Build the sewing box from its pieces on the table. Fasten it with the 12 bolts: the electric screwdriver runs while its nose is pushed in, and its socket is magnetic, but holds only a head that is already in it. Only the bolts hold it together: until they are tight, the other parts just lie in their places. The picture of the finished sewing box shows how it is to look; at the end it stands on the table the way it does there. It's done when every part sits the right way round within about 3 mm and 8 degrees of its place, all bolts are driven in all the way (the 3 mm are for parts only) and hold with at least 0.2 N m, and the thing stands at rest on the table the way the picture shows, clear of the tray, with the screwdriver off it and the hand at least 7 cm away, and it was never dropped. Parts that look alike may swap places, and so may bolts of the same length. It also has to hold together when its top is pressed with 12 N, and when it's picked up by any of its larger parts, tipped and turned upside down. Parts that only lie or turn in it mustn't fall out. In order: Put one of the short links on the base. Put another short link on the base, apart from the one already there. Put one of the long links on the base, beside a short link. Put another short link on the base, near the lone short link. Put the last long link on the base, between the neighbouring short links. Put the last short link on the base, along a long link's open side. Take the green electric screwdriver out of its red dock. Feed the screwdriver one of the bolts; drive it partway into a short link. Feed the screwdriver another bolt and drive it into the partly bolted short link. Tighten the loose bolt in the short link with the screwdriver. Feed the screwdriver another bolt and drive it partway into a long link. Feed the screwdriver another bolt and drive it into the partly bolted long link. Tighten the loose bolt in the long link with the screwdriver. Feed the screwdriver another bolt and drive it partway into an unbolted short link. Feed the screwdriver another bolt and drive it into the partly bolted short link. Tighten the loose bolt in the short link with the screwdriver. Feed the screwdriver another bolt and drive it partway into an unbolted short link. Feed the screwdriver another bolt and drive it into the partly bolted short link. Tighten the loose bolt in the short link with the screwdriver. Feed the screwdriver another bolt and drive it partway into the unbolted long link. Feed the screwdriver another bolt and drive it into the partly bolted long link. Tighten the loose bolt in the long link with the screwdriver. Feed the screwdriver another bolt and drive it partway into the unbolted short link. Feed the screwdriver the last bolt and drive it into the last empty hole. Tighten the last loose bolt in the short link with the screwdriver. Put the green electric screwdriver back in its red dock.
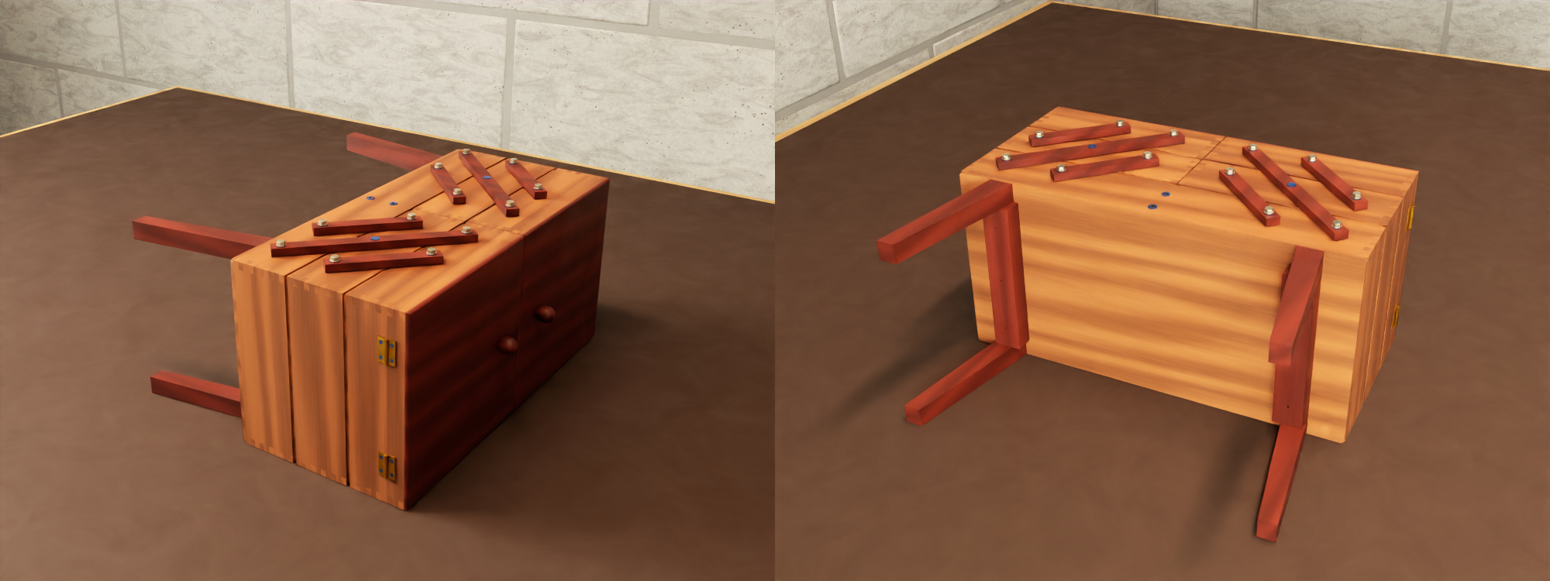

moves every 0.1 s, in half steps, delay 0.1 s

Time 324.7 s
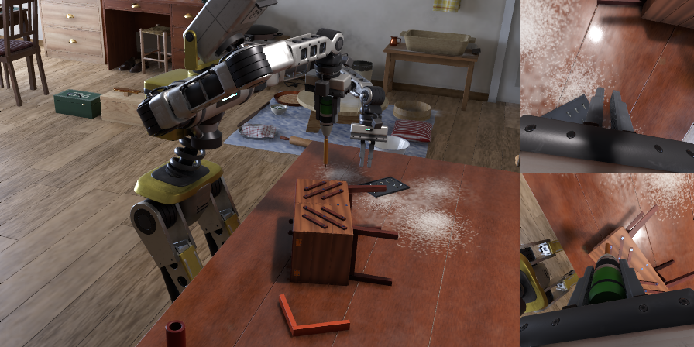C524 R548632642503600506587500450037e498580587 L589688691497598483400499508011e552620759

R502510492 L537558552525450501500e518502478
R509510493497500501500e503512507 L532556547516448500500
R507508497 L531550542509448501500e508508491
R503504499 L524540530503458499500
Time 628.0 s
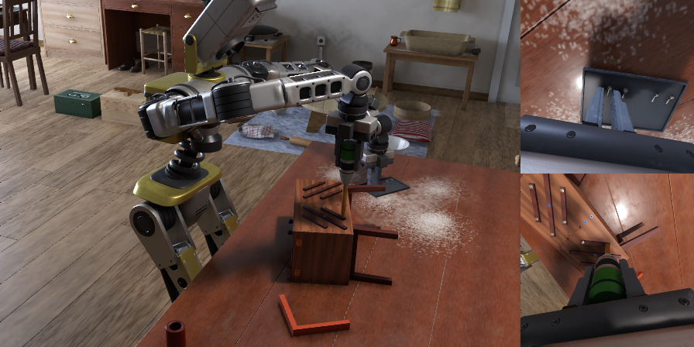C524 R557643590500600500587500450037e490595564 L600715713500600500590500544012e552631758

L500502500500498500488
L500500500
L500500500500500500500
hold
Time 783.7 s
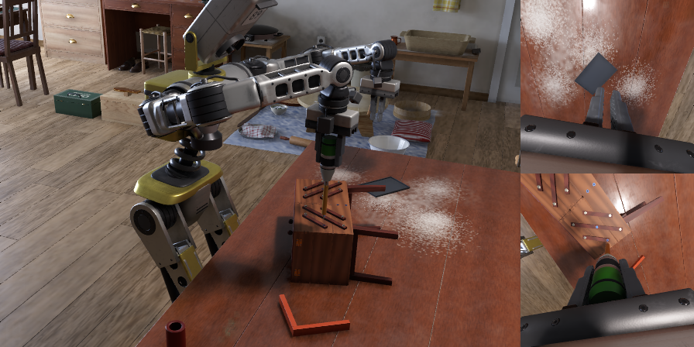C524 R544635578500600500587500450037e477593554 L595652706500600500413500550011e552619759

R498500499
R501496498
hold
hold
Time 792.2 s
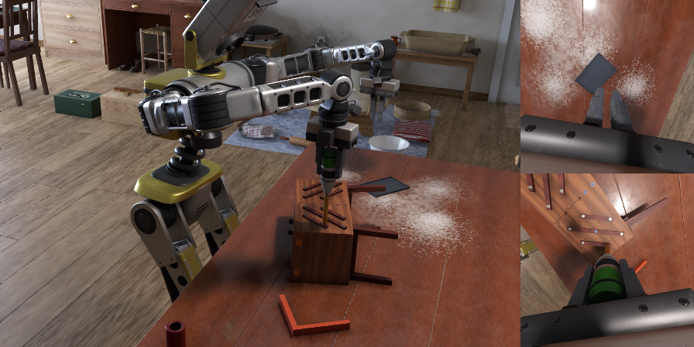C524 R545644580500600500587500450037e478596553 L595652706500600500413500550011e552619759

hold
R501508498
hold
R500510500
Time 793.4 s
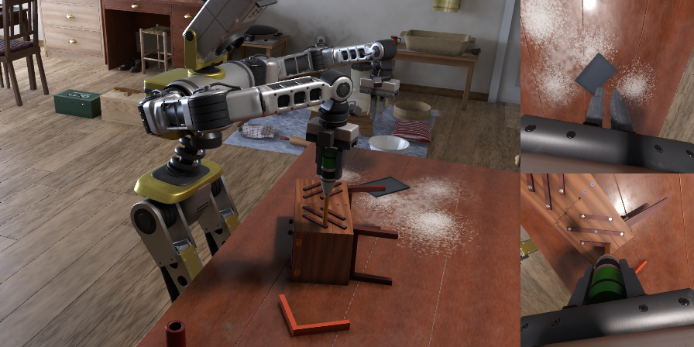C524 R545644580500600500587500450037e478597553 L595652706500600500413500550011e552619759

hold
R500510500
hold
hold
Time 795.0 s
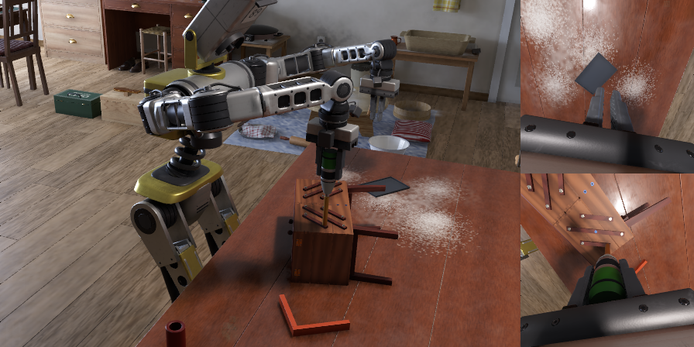C524 R545645580500600500587500450037e479597553 L595652706500600500413500550011e552619759

hold
hold
hold
hold
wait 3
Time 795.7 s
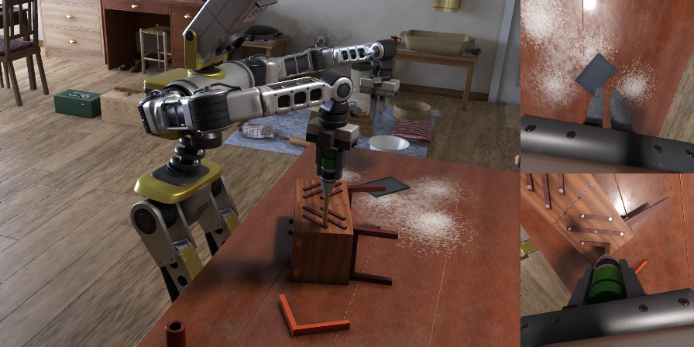C524 R545645580500600500587500450037e479597553 L595652706500600500413500550011e552619759

hold
R500506500
R500498500
R502494501500496500500
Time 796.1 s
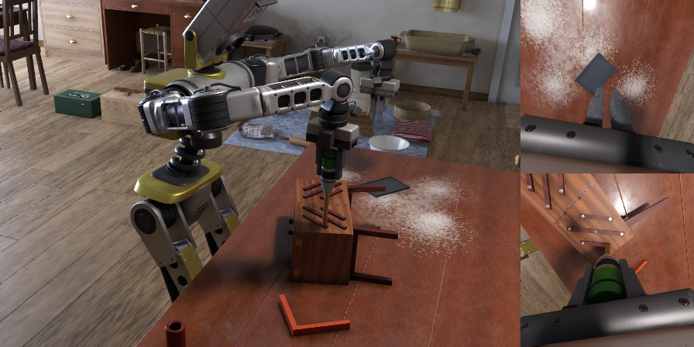C524 R545644580500600500587500450037e478596553 L595652706500600500413500550011e552619759

R501496503500490500500
R501494503500488500500
R499486502
R499480502
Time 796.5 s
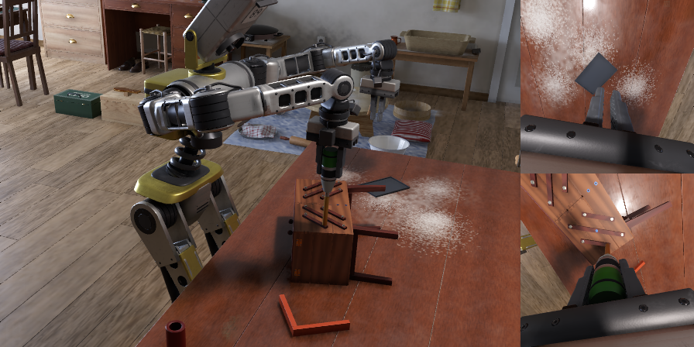C524 R545643580500600500590500455037e479596553 L595653706499600500413500550011e552619759

R499482502
R500494500
hold
hold
hold
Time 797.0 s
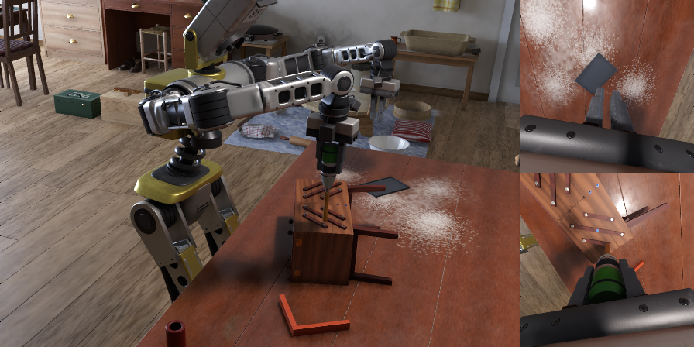C524 R545641580500600500589500455037e479595554 L595652706500600500413500550011e552619759

hold
R500498500
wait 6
R500494500
R498488499
R492480505
R479476516500504500500
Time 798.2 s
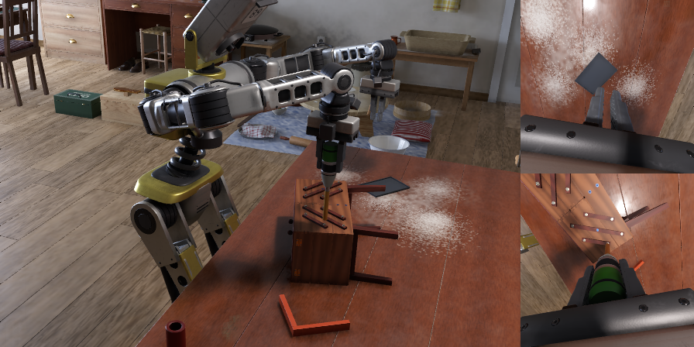C524 R545639580500600500589500455037e478595554 L595653706500600500413500550011e552619759

R465476531500506500500
R454480542500506500500
R453486544500506500500
R464490532499506502500e484484500
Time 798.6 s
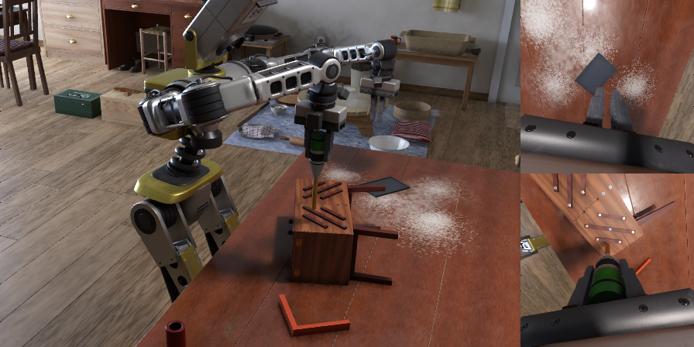C524 R536635588500600500587500451037e474592552 L595652706500600500413500550011e552619759

R482492519
R493496508
hold
hold
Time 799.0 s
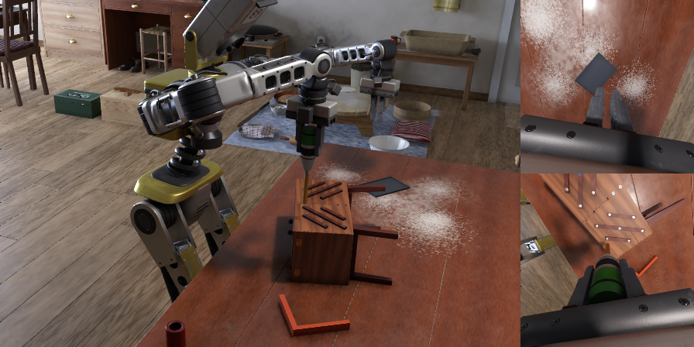C524 R533635590499600499587500450037e473590553 L595652706500600500413500549011e552619759

R500498500
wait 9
R502500501501496498500
R502506504501488498500
R502512504500478500500
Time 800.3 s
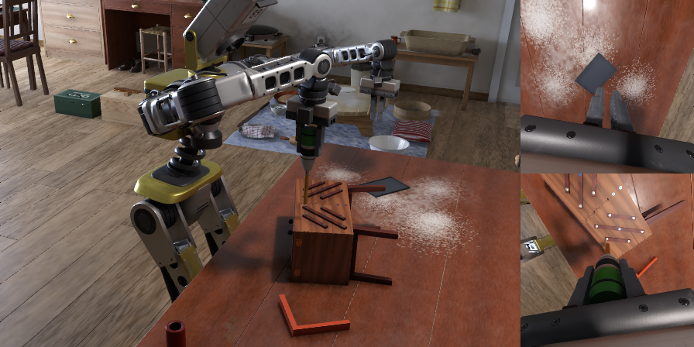C524 R533635591500600500589500454037e473591552 L595652706500600500413500550011e552619759

R501514503500470500500
R500518504500464500500
R501522505500462500500
R503520507500468500500
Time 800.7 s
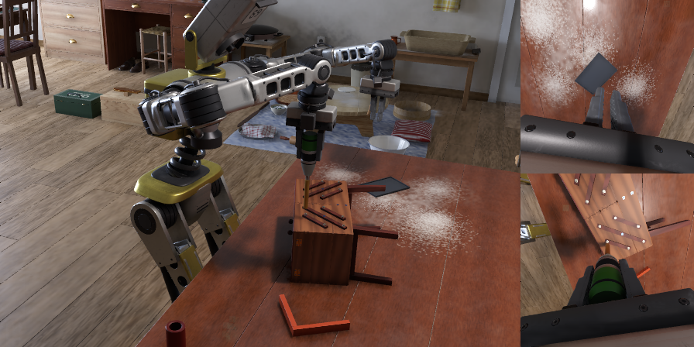C524 R534640592500600500597500477037e474594552 L595652706500600500413500550011e552619759

R500514507500476500500
R500508504500484500500
R501504503
hold
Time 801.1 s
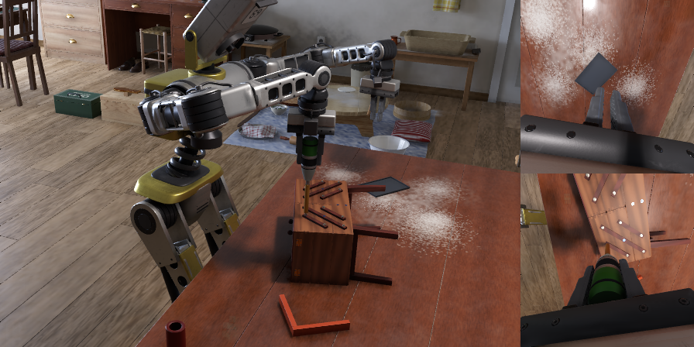C524 R534642593500600500599500490037e475596551 L595652706500600500413500550011e552619759

R499502502
R500500500500510500500
R505500496500526500500
R508500498500534500500
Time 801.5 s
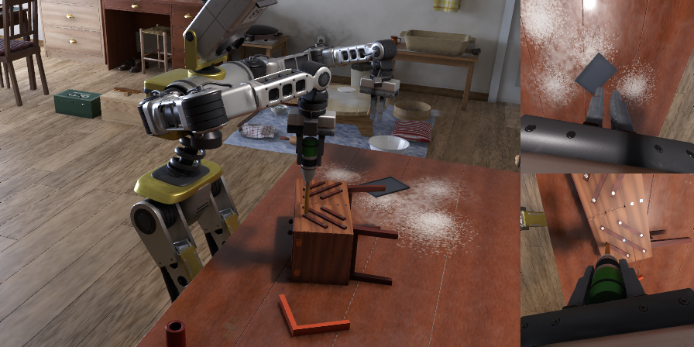C524 R534643592500600500598500481037e475596552 L595652706500600500413500550011e552619759

R505500503500536500500e501488505
R499502502500538500500
R496502495500538500500
R497502493500538500500
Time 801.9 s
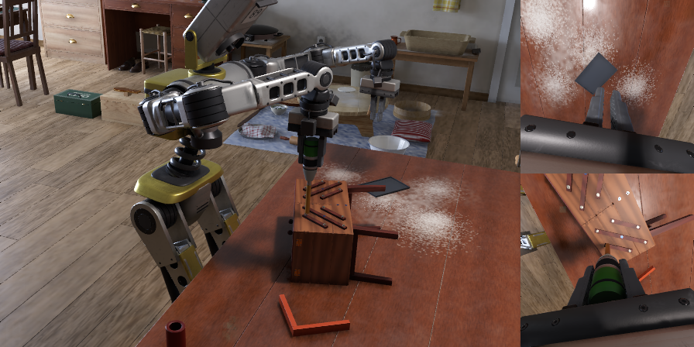C524 R535643592500600500589500455037e475594552 L595653706500600500413500550011e552619759

R501502498499536502500
R502504501499536502500
R502506501499536502500
R502506501500538500500
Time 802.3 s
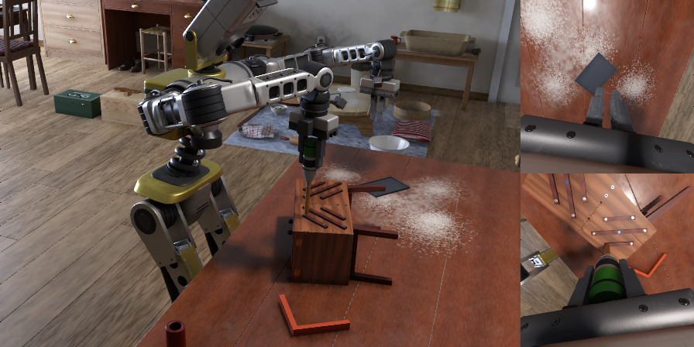C524 R535643592499600500573500432037e475593553 L595653706500600500413500550011e552619759

R502506501500538500500
R500504500500526500500
R500502500500512500500
hold
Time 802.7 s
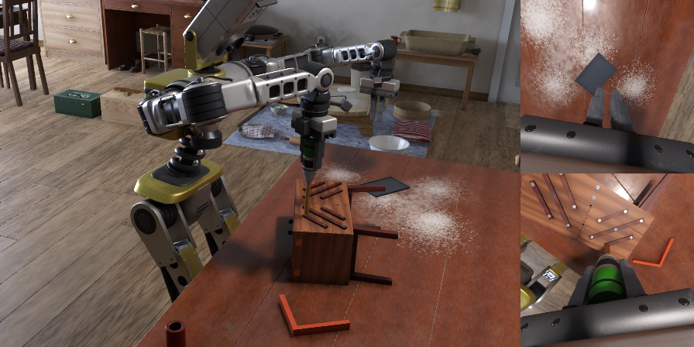C524 R535643592499600499559500419037e475592553 L595653706500600500413500550011e552619759

R500502500
hold
hold
hold
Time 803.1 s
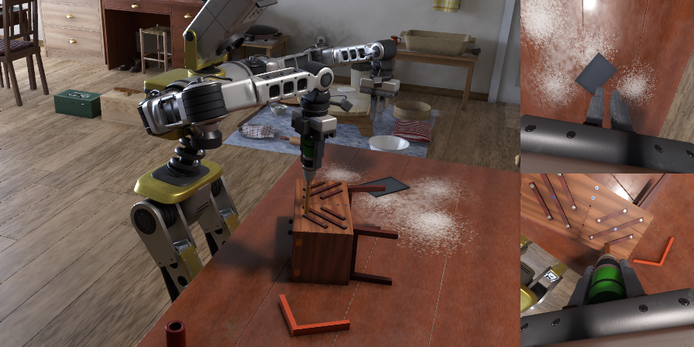C524 R535643592499600499558500419037e475592553 L595652706500600500413500550011e552619759

hold
hold
hold
R496502502
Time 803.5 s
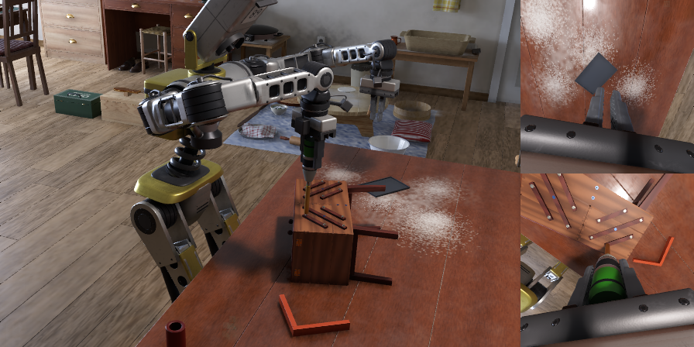C524 R535643592499600499558500419037e475592553 L595652706500600500413500550011e552619759

R495500501503492499500
R501500498503478499500
R504500500502468501500
R503498507500464500500e507498504
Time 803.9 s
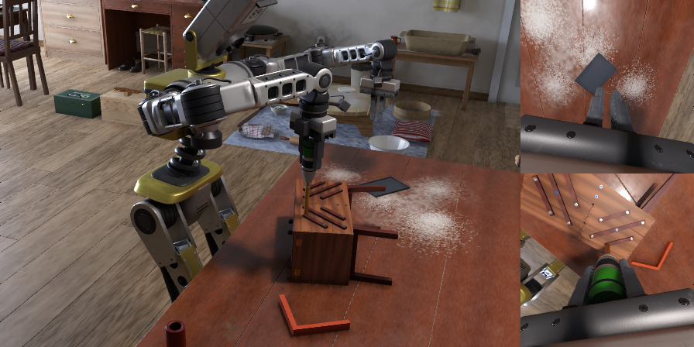C524 R535643592499600500569501427037e475593552 L595652706500600500413500550011e552619759

R500498507500462500500
R496498502501462498500
R497498498503462499500
R498500499503462499500
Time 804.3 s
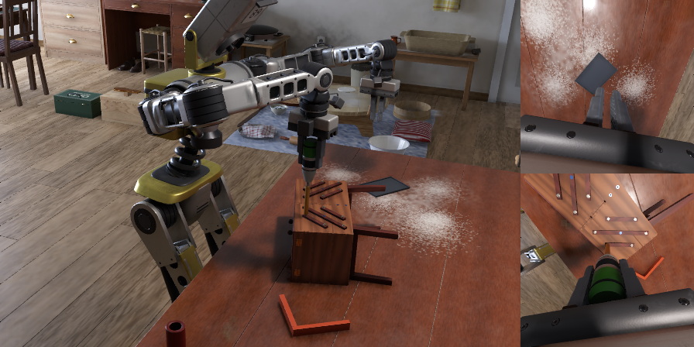C524 R534643592499600499586500449037e475594552 L595652706500600500413500550011e552619759

R500500500502464501500
R502502501500464500500
R502502501500462500500
R500504500501462498500
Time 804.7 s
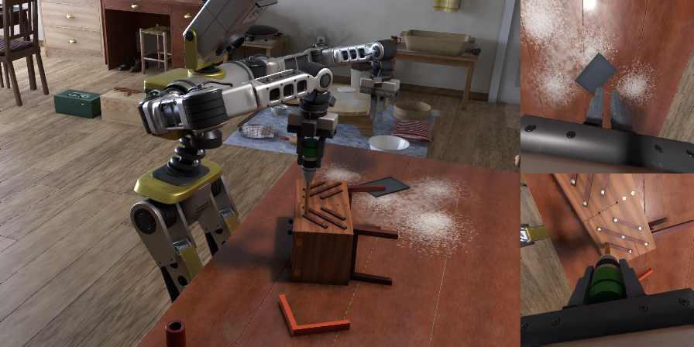C524 R534643592499600499597501475037e476596552 L595652706500600500413500550011e552619759

R500504500501470498500
R500502500501484498500
R501500503
hold
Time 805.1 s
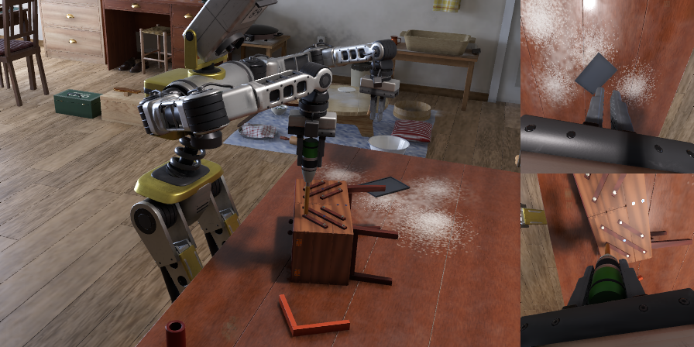C524 R534643592499600499599501490037e476596552 L595653706500600500413500550011e552619759

hold
hold
hold
hold
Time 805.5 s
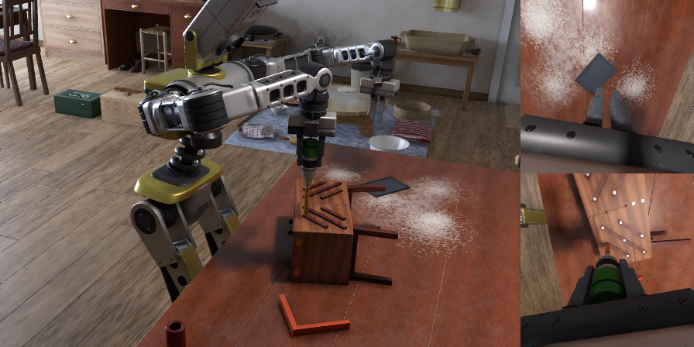C524 R534643593499600499599501489037e476596552 L595652706500600500413500550011e552619759

hold
R502504501
R502510501
R502514501
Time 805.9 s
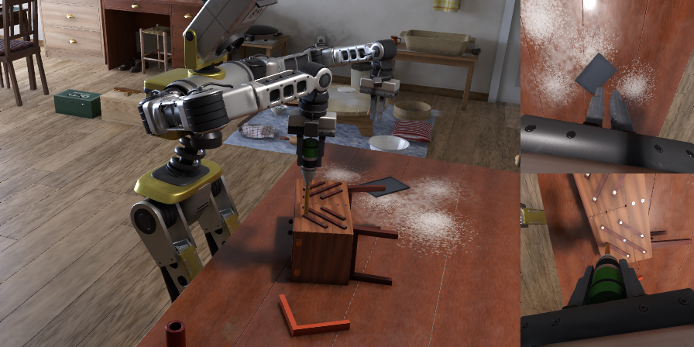C524 R534644593499600499599501489037e476597552 L595652706500600500413500550011e552619759

R502512501
R502512501
hold
hold
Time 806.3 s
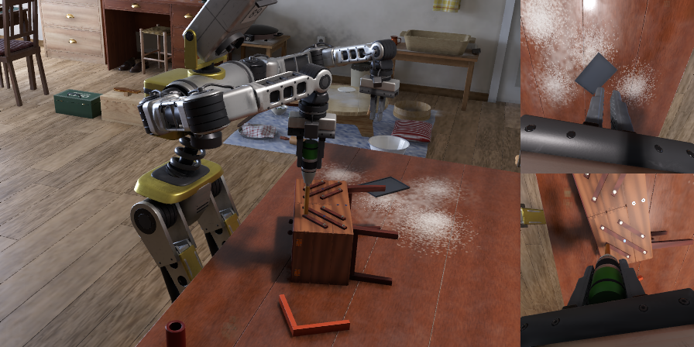C524 R534644593499600499599501489037e476597552 L595652706500600500413500550011e552619759

hold
hold
hold
R502510501
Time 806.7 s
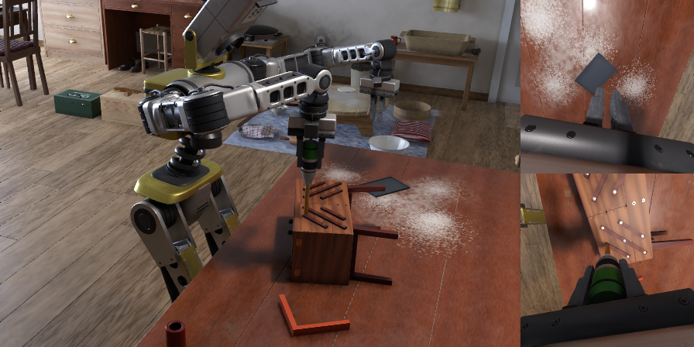C524 R534644593499600499599501489037e476597552 L595652706500600500413500550011e552619759

R500512500
hold
hold
hold
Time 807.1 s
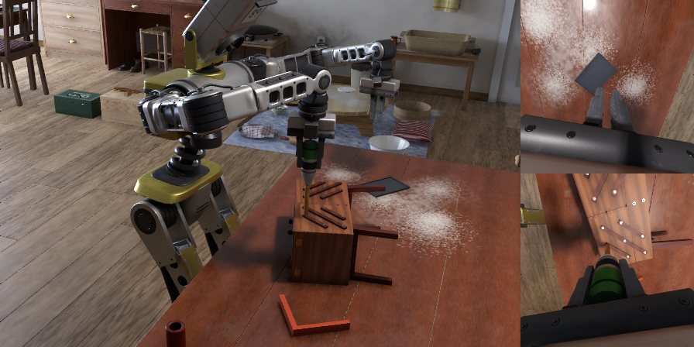C524 R534644593499600499599500489037e476597551 L595652706500600500413500550011e552619759

hold
hold
hold
hold
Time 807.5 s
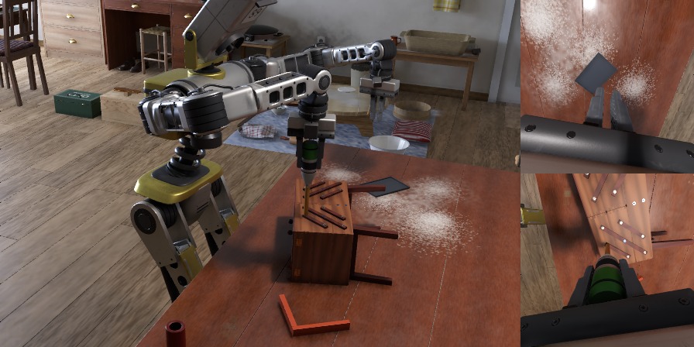C524 R534645593499600499599500489037e476597551 L595652706500600500413500550011e552619759

hold
hold
hold
R502508501
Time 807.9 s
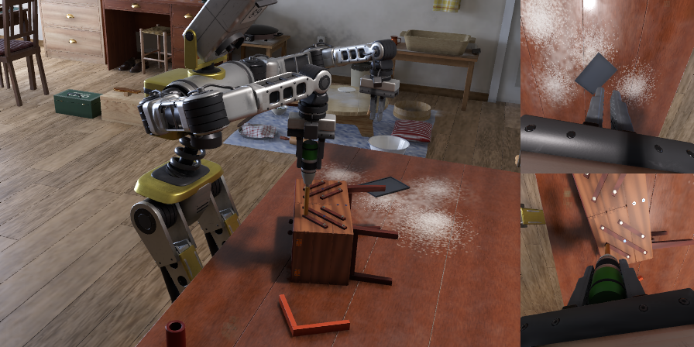C524 R534645593499600499599500489037e476597551 L595652706500600500413500550011e552619759

hold
hold
hold
hold
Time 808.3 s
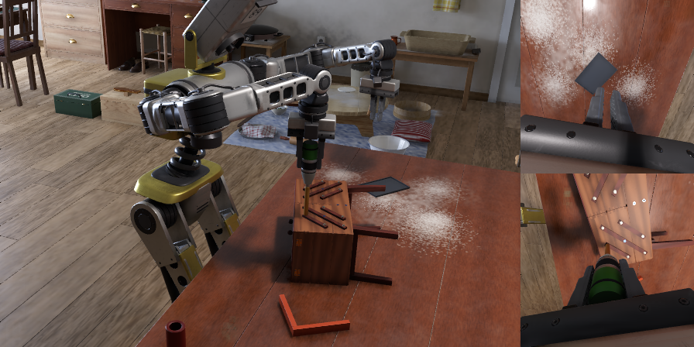C524 R534645593499600499599501489037e476597551 L595652706500600500413500550011e552619759

hold
hold
hold
hold
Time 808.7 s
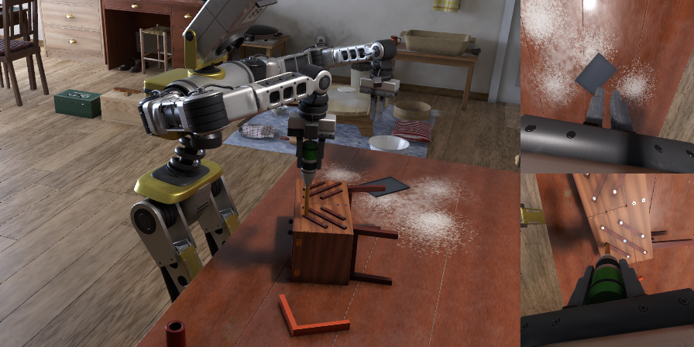C524 R534645593499600499599501489037e476597551 L595652706500600500413500550011e552619759

hold
R502506501
R502500501
R502496501503496499500e496494500
R500498500503490499500
R500496500503488499500
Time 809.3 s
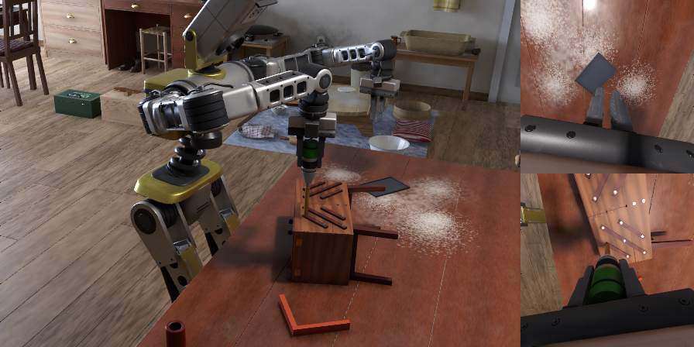C524 R534644593499600499600501493037e476596552 L595652706500600500413500550011e552619759

R500488500
R501482503
R501484503
R500494500
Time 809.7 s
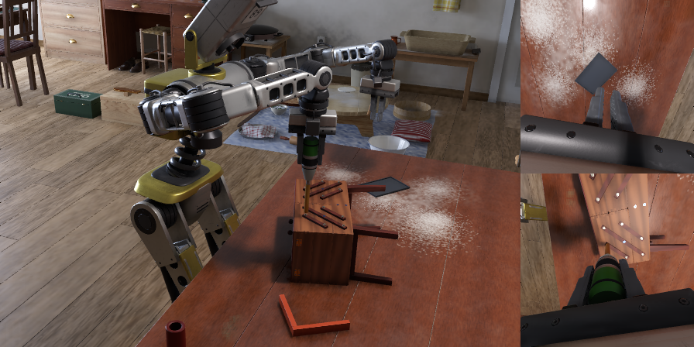C524 R534641593499600500600501496037e476595552 L595652706500600500413500550011e552619759

hold
hold
R500498500498500499500
hold
hold
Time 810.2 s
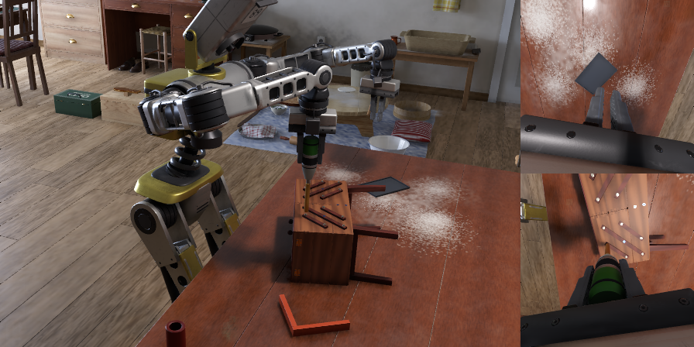C524 R534641593500600500600500496037e476595552 L595652706500600500413500550011e552619759

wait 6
R500494500
R500490500
R500482500
R500474500
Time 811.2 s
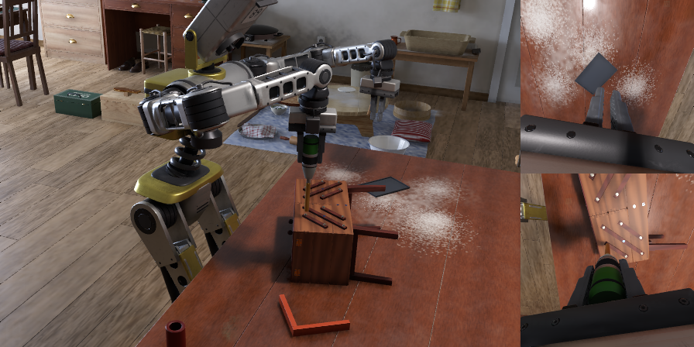C524 R534640593500600500600500496037e476595552 L595652706500600500413500550011e552619759

R500474500
R501480503
R501488503
hold
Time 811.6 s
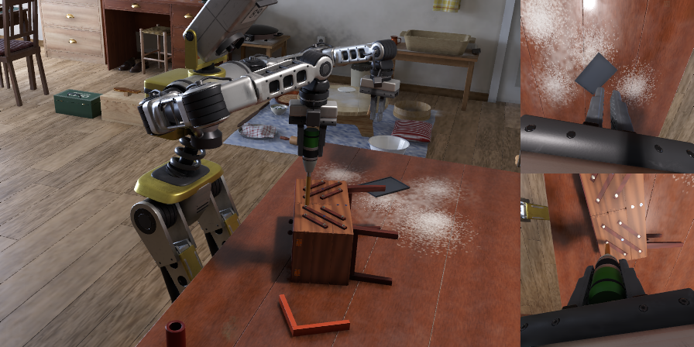C524 R534636593500600500600500496037e476593553 L595652706500600500413500550011e552619759

hold
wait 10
R500496500
hold
hold
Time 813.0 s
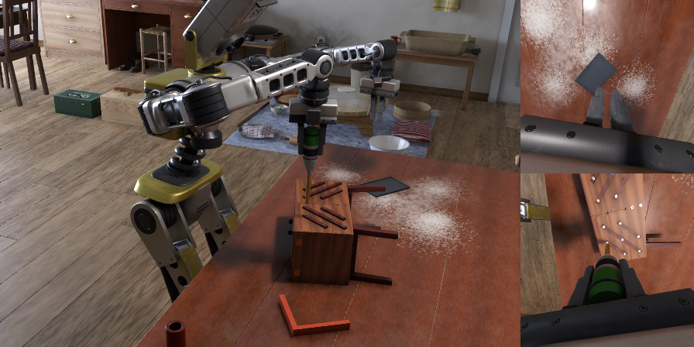C524 R534636593500600500600500496037e476593553 L595653706500600500413500550011e552619759

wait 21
R498498499
R492500490
R483500478
R465502453
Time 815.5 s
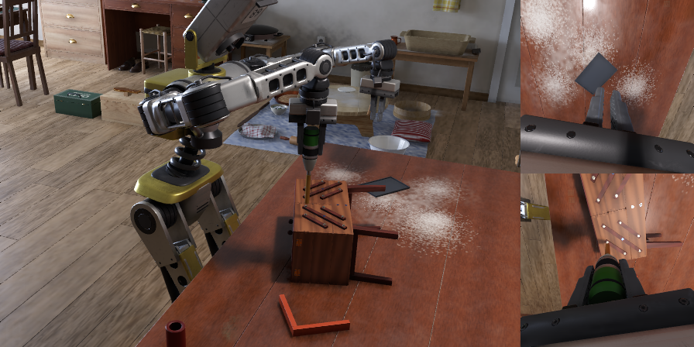C524 R533636591500600499600500496037e474594551 L595653706500600500413500550011e552619759

R449504433
R441504423e421516465
R441502423
R443506424
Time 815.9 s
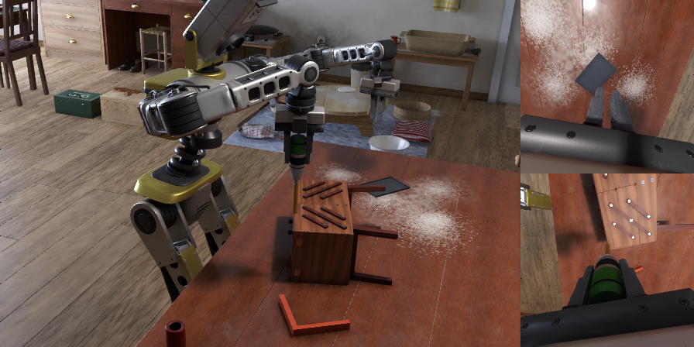C524 R523637577500600500600500496037e458597544 L595652706500600500413500550011e552619759

R445518425
R449536430
R452552432
R454552433
